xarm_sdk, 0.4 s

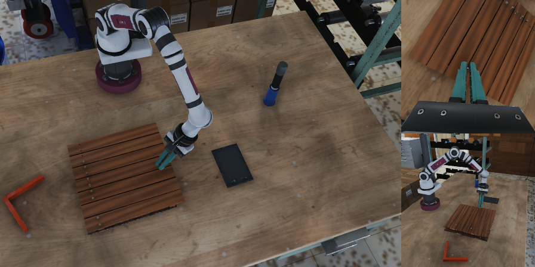R 448 38 81, 3 -49 -87, -88 -43 21, 6. Camera 1003 -117 1210, -47 24 -85, 32 94 8
arm.set_servo_cartesian([448.3, 38.0, 81.3, 166.8, -26.2, -58.2])
arm.set_gripper_position(66)

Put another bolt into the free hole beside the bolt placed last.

arm.set_servo_cartesian([411.8, -52.2, 87.6, 164.9, -10.4, -72.0])
arm.set_gripper_position(2)
